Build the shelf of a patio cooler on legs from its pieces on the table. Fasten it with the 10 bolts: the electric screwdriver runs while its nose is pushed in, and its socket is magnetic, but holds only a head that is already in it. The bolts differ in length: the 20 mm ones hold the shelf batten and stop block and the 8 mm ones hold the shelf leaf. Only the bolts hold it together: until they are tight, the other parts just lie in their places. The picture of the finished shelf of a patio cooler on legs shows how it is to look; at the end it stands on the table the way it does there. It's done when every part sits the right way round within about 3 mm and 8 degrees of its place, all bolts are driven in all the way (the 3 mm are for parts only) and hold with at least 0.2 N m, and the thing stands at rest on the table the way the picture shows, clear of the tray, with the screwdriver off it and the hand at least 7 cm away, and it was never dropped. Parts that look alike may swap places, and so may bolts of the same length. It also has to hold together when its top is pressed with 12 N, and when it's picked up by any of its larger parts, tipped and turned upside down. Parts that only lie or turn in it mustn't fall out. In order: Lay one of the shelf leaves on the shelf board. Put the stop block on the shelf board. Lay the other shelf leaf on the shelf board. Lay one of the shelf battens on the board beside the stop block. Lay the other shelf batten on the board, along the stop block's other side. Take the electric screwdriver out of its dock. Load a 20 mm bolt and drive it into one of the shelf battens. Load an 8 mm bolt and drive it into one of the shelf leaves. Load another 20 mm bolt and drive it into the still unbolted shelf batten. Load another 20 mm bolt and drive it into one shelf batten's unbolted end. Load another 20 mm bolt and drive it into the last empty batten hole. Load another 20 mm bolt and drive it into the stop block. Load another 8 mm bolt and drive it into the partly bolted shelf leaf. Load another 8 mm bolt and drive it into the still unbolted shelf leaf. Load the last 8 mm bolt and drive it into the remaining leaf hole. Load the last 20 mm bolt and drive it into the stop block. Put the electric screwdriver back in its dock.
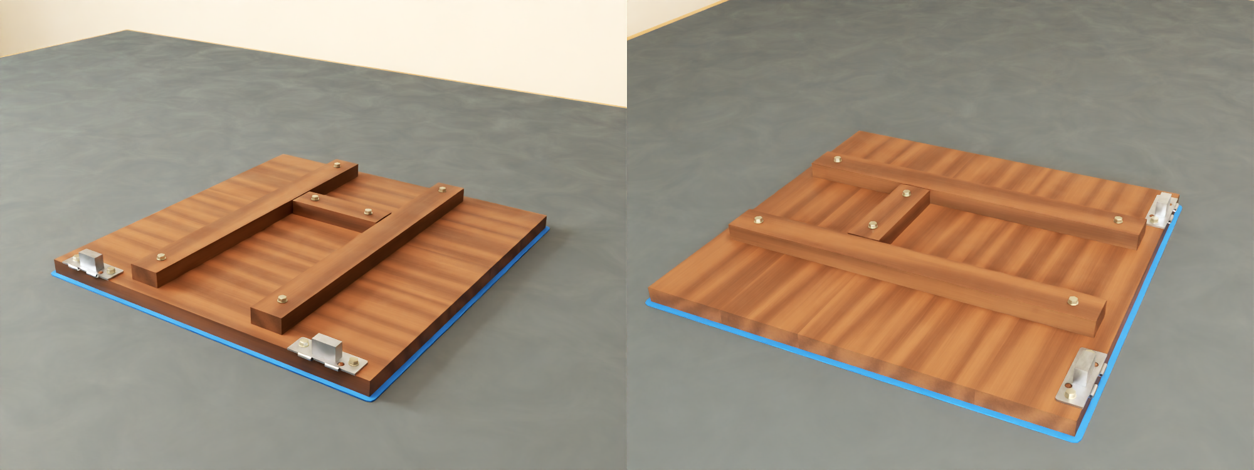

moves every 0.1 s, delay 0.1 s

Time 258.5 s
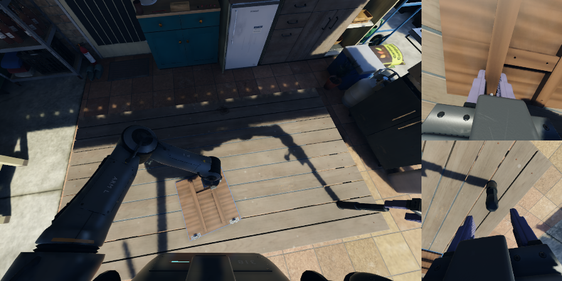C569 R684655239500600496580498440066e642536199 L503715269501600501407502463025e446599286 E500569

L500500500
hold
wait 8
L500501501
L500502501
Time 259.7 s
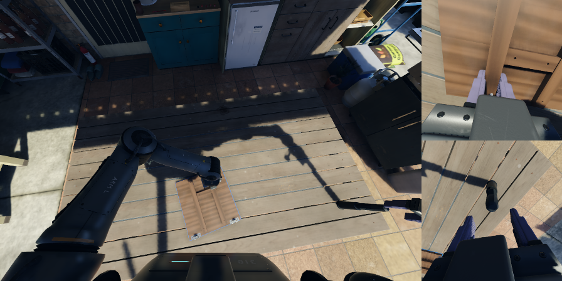C569 R684655239500600496580498440066e642536199 L503715269501600501407502463025e446599286 E500569

L500503500
L500504499
hold
L500502500
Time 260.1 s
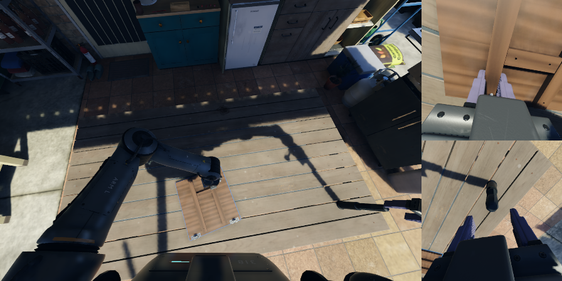C569 R684655239500600496580498440066e642536199 L503716269501600501407502463025e446600286 E500569

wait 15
L501501500500499500500
L501501500500498500500
hold
L501501500500498499500
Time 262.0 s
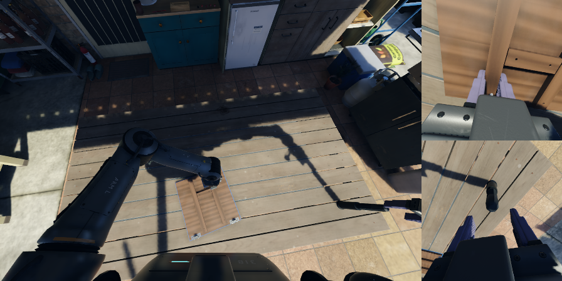C569 R684655239500600496580498440066e642536199 L503716269501600501407501463025e446600286 E500569

hold
hold
L501501500500500500500
hold
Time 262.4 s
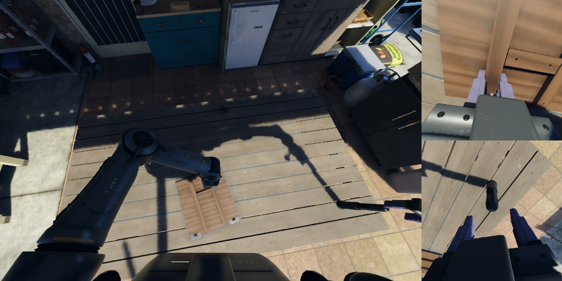C569 R684655239500600496580498440066e642536199 L503716269501600501407502463025e446600286 E500569

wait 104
L500501500500500500514
L500501500500500500513
hold
hold
hold
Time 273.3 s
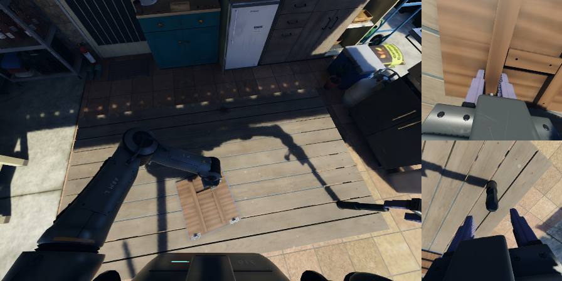C569 R684655239500600496580498440066e642536199 L503716269501600501407502463038e446600286 E500569

hold
R501504500500501500500 L500497500
R502514501500504500500 L500489500
R502526502500505500500 L500480500
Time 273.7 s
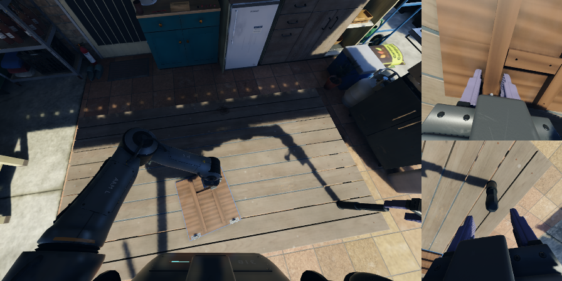C569 R684657239500600496579498439066e643538200 L503715269501600501407502463038e446599286 E500569

R501534503500505500500 L500473501
R501537502500505500500 L500473500
R502536501 L500478500
R501531499 L500486500
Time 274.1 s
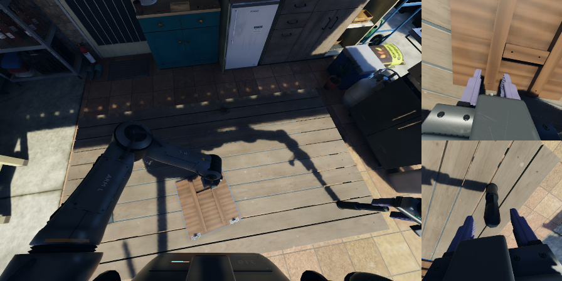C569 R685672240499600496574498433066e646550204 L503704269502600501407502463038e443593289 E500569

R500525500 L501494500
R500518500 L501498500
hold
R500502500
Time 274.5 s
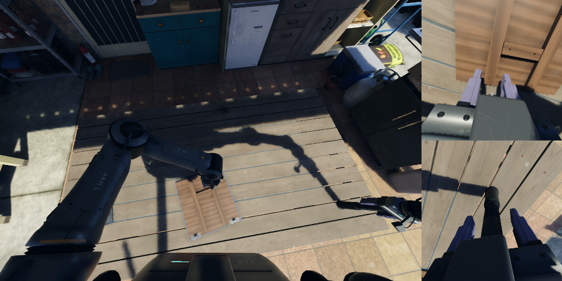C569 R685682240499600496574498433066e647556206 L503701269501600501407502463038e443592289 E500569

hold
R500500500500500500460
R500500500500500500460
R500499500500500500460
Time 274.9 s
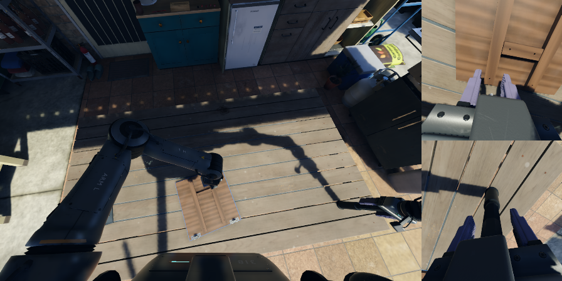C569 R685682240500600496574498433066e647556206 L503701269501600501407502463038e443592289 E500569

R500500500500500500460
R500500500500500500460
R500500500500500500469
hold
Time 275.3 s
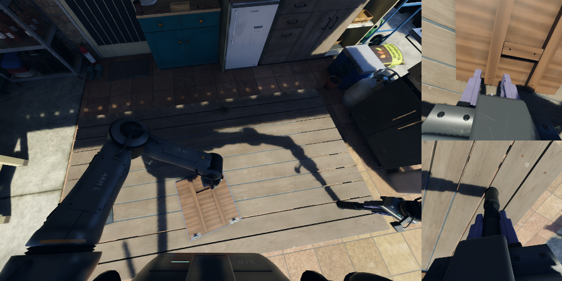C569 R685682240500600496574498433029e647556206 L503701269501600501407502463038e443592289 E500569

hold
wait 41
R499493500
R499484500
R500473500
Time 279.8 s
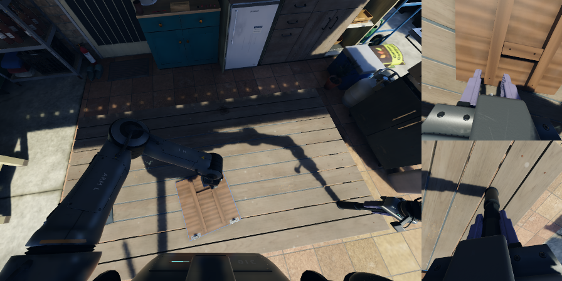C569 R685680240500600496574498433029e647553205 L503701269501600501407502463038e443592289 E500569

R502466500
R502463500
R501462501
R500464500
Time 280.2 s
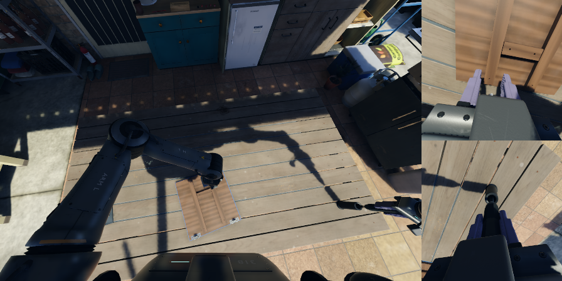C569 R685665240500600496574498433029e644543201 L503701269501600501407502463038e443592289 E500569

R501467500
R501474501
R500481501
R499490500
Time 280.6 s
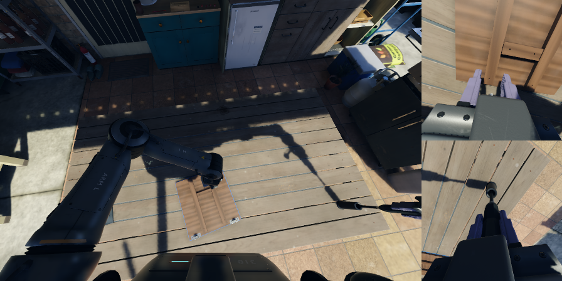C569 R685652240500600496574498433029e642536199 L503701269501600501407502463038e443592289 E500569

hold
hold
L500500500
R501499500
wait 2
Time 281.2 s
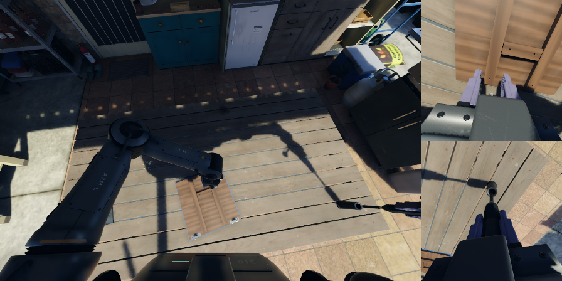C569 R685651240500600496574498433029e641535198 L503701269501600501407502463038e443592289 E500569

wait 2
R500498500 L500499500
R500494500e500493503 L500495500e501492501
R501487501 L501488500
R501480501e500481501 L501482501e501480500
R500475499e501474501 L500477500e500474499
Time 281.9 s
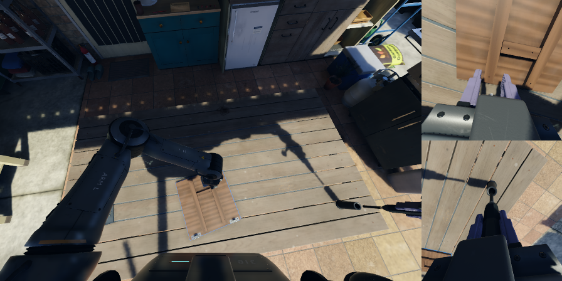C569 R685649241500600496574498433029e641532199 L503699269501600501407502463038e444588290 E500569

R501470500e502469501 L501471500e500470498
R500469501e503468500 L501469500e500469497
R500468500e504466500 L500469500e499467497
R500468500e505466499 L500470500e499468496
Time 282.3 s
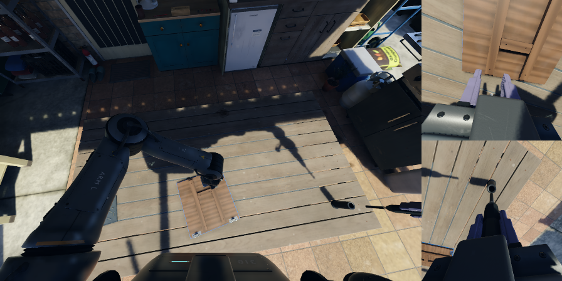C569 R683645239500600496574498433029e637528198 L501696268501600501407502463038e441584289 E500569

R500471500e507468499 L501472500e499470495
R500476500e509473499 L501477500e499474494
R500482500e509478499 L500483500e499480494
R501489500e509485499 L500490500e499487494
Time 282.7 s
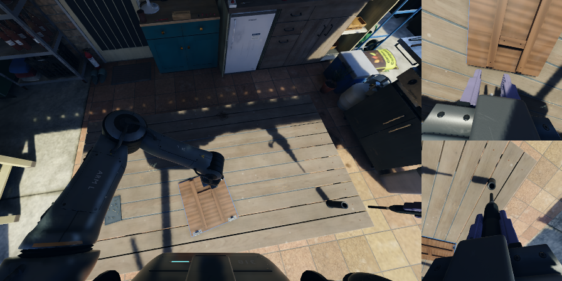C569 R680639241500600496574498433029e635523199 L498689269502600501407502463038e439579291 E500569

Re508492499 Le499494494
hold
R500499500
hold
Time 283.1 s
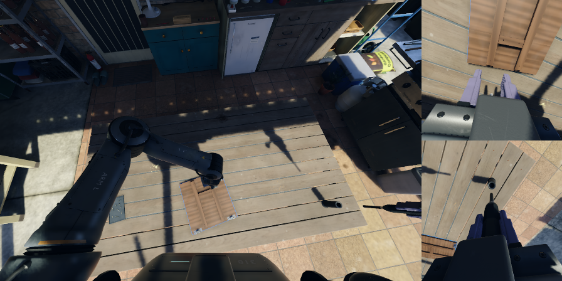C569 R684651240499600496575498433029e640535199 L501702268501600501407502462038e442591288 E500569

hold
hold
B498504500
B494512500
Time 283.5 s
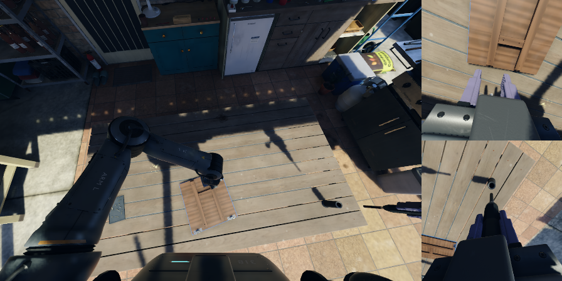C569 R684651240500600496575498433029e640535199 L501701268501600501407502462038e442591288 E500569

B490521500
B487529500
B483537500
B480544500
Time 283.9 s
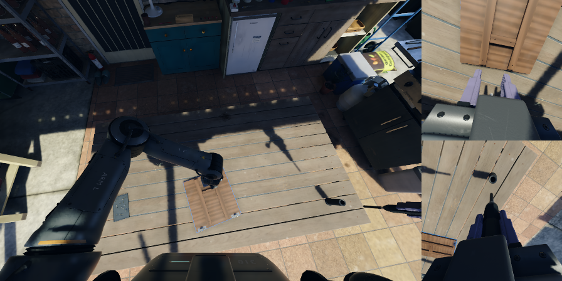C569 R682652236500600496574498432029e638536195 L501702266501600501407502464038e442592287 E500569

B477549500
B475553500
B473557499
B473560499
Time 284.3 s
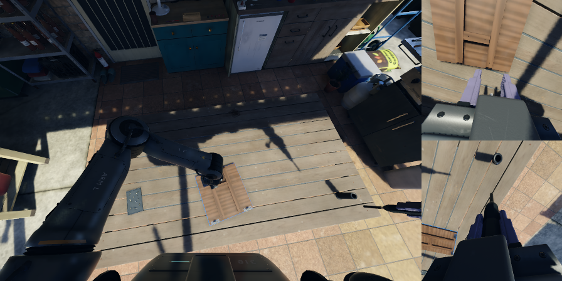C569 R678654233500600496574498432029e630538191 L496704263501600501407502463038e433594283 E500569

B472562500
B472561500
B472560500
B473558500
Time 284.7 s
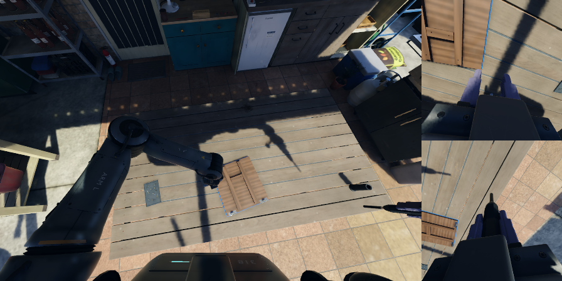C569 R679655232500600496575498434029e632539189 L497706260501600501407501462038e434596278 E500569

B475555500
B477550500
B479544500
B482538500
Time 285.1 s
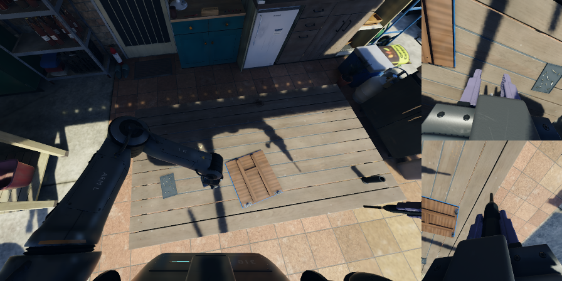C568 R683650240499600496574498433029e639534199 L501701270501600501407501463038e442591291 E500569

B486530500
B490522500
B493514500
B497506500
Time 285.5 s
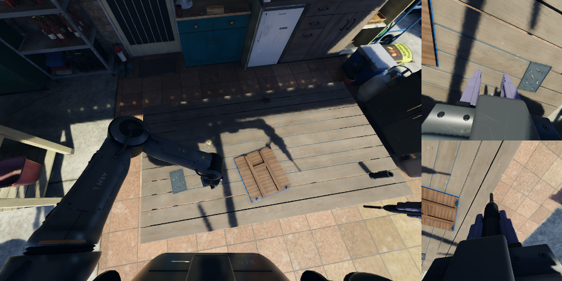C569 R682650238500600496575498433029e639534197 L500700266501600501407502462038e441590287 E500569

hold
hold
hold
hold
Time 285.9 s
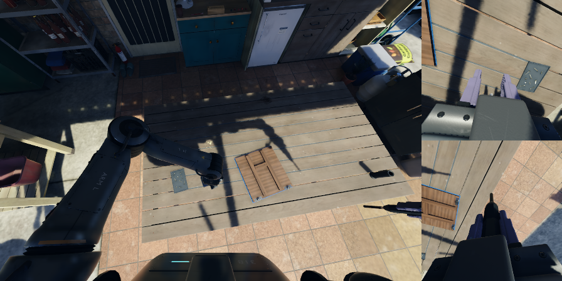C568 R684650241500600496574498433029e640534200 L502701270501600501407502463038e443591291 E500569

hold
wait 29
R500499500 L500500500500500500532
R494501503500496497500 L493503501500495500500
R485504508501491494500 L484507502500489500500
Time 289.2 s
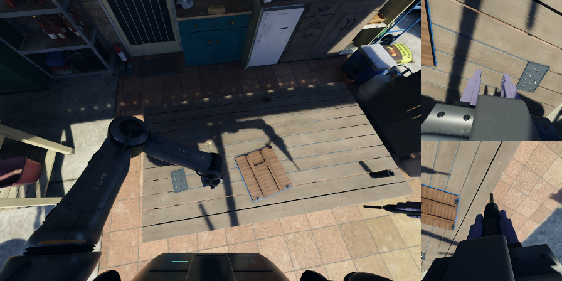C568 R683651242502600496576496435029e640534200 L501701270501600501408502460038e442591291 E500569

R474509513502486491500 L472512502500482500500
R466512515503481488500 L464515503500475500500
R459514516504479487500 L458517503500471500500
R456515516505479488500 L456518504500469500500e456509489
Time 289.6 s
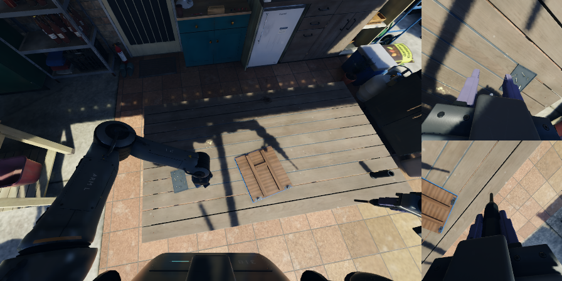C568 R669657247519598503589484456029e638531197 L487708272501600501428502431059e426596288 E500569

R455515515505480489500 L455518504500469500500
R455515513506481489500 L454518503500469500500
R453516513507481490500 L453519502500469500500
R451516512507482491500 L454519502500469500500e460506480
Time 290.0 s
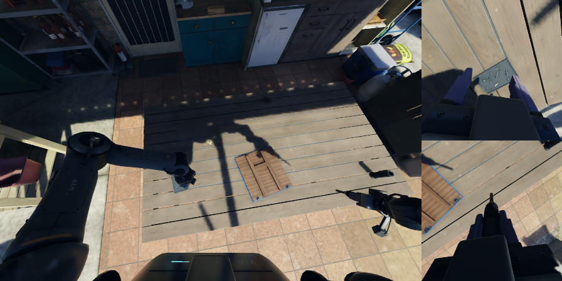C568 R648665253532593520594471482029e640534198 L466716274500600501469501405070e406600280 E500569

R452515511508483492500 L459518504501471500500
R454515508508484493500 L463515504501474500500
R459514505507486494500 L472512503500479500500
R463512505506489495500 L480509502500486500500
